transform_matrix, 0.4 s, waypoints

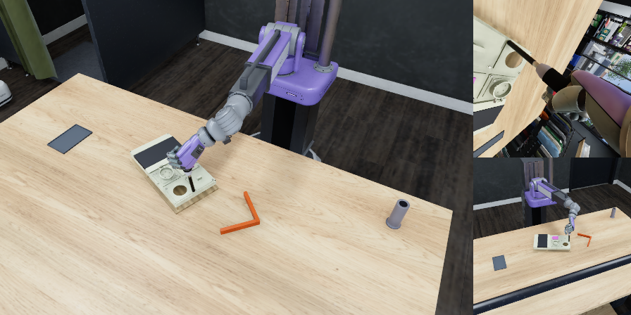R 796 -31 184, 13 -91 -38, 89 28 -37, 0, tips 36 65 102, 19 31 74, 5 29 74, -8 26 69, -19 28 65. Base. Camera 1409 559 1021, -61 -35 -71, -50 87 1
matrix: -0.447 0.886 0.128 0.796 0.292 0.279 -0.915 -0.031 -0.846 -0.371 -0.383 0.184; gripper: 0.000; thumb: 0.036 0.065 0.102; index: 0.019 0.031 0.074; middle: 0.005 0.029 0.074; ring: -0.008 0.026 0.069; little: -0.019 0.028 0.065
base: 0.000 0.000 0.000

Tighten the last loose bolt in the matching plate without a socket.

matrix: -0.544 0.837 0.058 0.811 0.464 0.358 -0.811 -0.057 -0.699 -0.414 -0.583 0.163; thumb: 0.034 0.070 0.099; index: 0.020 0.031 0.052; ring: -0.008 0.026 0.068; little: -0.017 0.029 0.064
